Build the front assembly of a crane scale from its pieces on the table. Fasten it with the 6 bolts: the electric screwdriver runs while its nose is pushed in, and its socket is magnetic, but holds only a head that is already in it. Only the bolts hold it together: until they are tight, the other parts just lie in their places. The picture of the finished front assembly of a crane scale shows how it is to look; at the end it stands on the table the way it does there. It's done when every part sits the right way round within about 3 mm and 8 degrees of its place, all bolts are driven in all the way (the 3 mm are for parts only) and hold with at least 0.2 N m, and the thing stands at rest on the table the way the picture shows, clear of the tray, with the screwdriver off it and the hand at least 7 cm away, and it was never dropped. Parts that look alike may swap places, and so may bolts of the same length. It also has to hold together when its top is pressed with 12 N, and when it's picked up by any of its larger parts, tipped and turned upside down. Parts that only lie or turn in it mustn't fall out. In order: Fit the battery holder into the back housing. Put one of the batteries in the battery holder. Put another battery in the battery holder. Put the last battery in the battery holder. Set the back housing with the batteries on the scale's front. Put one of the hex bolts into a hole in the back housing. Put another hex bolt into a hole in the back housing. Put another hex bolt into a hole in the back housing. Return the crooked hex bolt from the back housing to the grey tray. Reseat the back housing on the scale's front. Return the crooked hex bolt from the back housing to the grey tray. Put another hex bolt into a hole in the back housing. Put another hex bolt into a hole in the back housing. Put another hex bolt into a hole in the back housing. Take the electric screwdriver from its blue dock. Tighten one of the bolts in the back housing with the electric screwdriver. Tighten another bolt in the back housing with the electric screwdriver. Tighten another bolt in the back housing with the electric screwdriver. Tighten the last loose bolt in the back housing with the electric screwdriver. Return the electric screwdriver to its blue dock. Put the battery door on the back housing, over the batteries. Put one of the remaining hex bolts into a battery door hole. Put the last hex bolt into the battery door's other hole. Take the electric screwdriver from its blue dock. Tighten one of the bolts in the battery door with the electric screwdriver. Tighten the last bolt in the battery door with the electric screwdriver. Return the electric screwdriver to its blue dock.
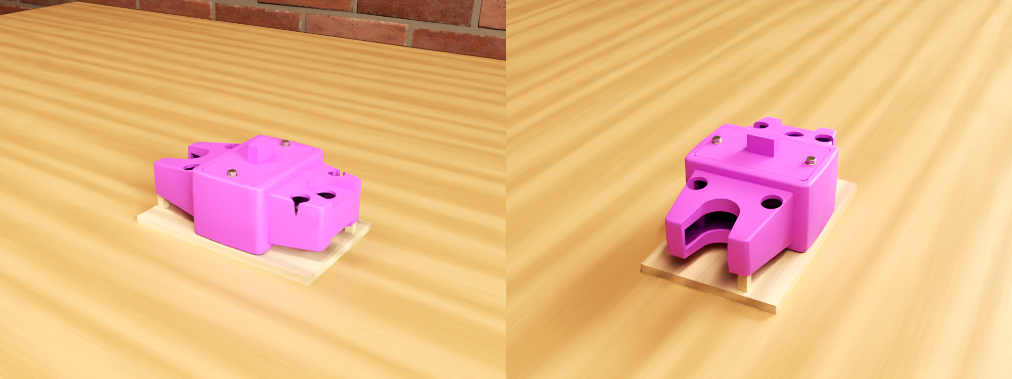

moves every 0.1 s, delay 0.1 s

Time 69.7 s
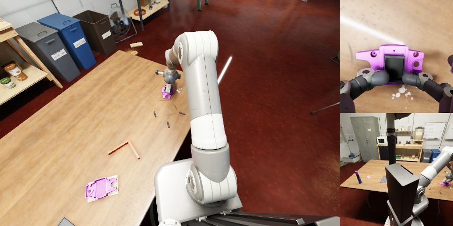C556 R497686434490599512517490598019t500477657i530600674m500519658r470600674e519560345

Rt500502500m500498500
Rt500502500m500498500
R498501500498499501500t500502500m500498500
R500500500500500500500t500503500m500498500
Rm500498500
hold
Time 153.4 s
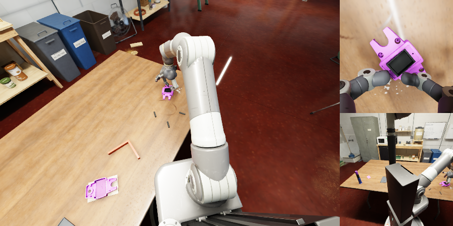C556 R498683433503600498428504569015t500478657i530612667m500517658r470612667e519566349

R503503500499470499500t500503500i500492505m500498500r500492505
R502503499499471499500t500503500i500492505m500497500r500492505
R503504499500474499500t500503500i500492505r500492504
R503504500500477499500t500499501i500516489m500503502r500516489
R502505500500483499500i500516489r500518488
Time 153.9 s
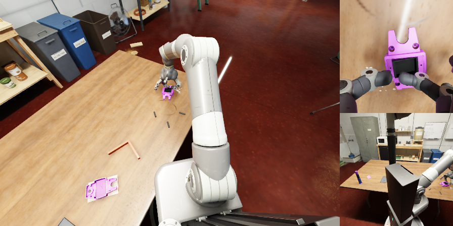C556 R499685432506600499403506522010t500481657i530605671m500514658r470605671e522567350

R500507500500490500500i500516489r500516489
R500508500500495500500i500510492r500509492
R501508500
R500508500r500504496
R500506500
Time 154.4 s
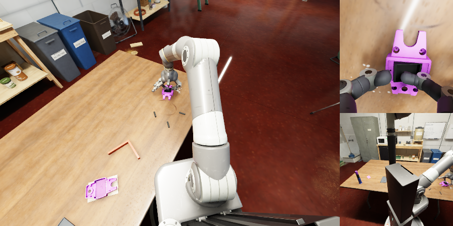C556 R499689432506600500401506512015t500480658i530624657m500518660r470620661e523569352

R500503500
hold
Rr500505496
hold
Rr500503497
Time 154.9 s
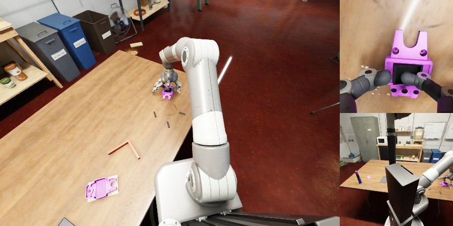C556 R499690432506600500401506512015t500480658i530624657m500518660r470624658e523569352

hold
hold
hold
hold
hold
hold
hold
hold
hold
R500501500
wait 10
Rt500505500m500496500
hold
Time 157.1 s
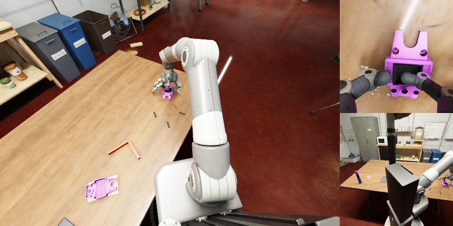C556 R499690432506600500401506512015t500480658i530624657m500518660r470625657e523569352

Rt500505500m500496500
Rt500504500m500496500
Rt500503500m500496500
Rt500503500m500496500
Rt500504500m500496500
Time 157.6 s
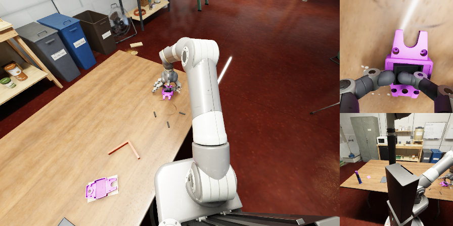C556 R499690433506600500401506512002t500486658i530624657m500511660r470625657e523569352

Rt500499500m500500501
Rt500501499i500498502m500498499r500498502
Rt500503498i500493506m500495497r500493506
Rt500504498i500493506m500494497r500493506
Ri500492506r500492506
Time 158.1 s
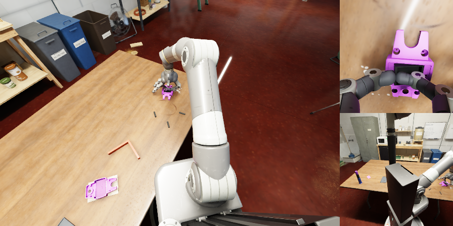C556 R499691432506600500401506512000t500487658i530619662m500508659r470620661e523569352

Ri500492506r500492506
Ri500492506r500492506
Ri500492505r500492505
Ri500492505r500492505
Ri500492505r500492505
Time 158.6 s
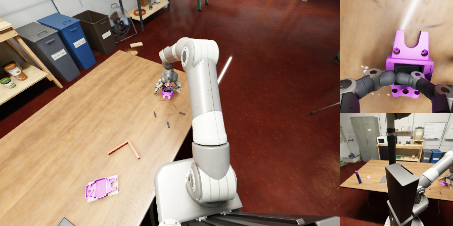C556 R499690432507600500401507512000t500487658i530607670m500508659r470607670e522569352

Ri500492505r500492505
Ri500493504r500492504
R500499500i500496502m500496498r500495502
R500498500t500504498r500497501
R500498500i500498500r500497501
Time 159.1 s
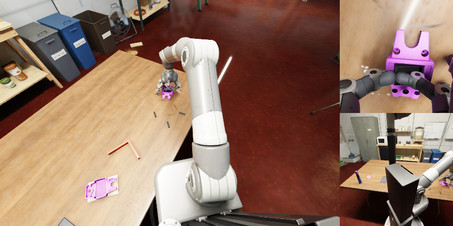C556 R499690432507600500401507512000t500487658i530598675m500508659r470597675e522569352

R501498500
R501498500i500497501m500495498r500498501
R501499500
hold
R500499500
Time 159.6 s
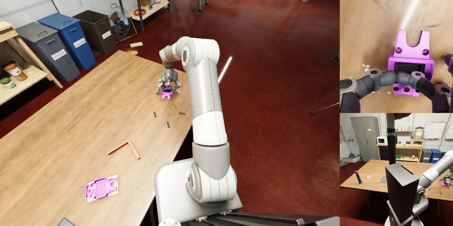C556 R499689433506600500401506512000t500488657i530595676m500508660r470595676e523568352

hold
hold
hold
hold
hold
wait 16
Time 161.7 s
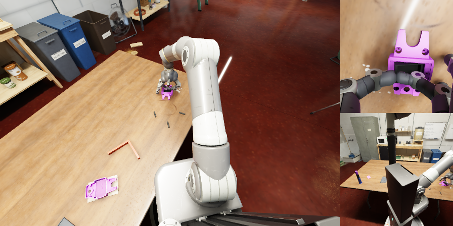C556 R499689433506600500401506512000t500488657i530595676m500508660r470595676e523568352

hold
hold
hold
hold
hold
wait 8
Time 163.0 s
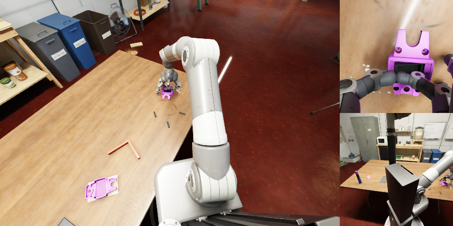C556 R499689433506600500401506512000t500488657i530595676m500508660r470595676e523568352

hold
hold
hold
hold
hold
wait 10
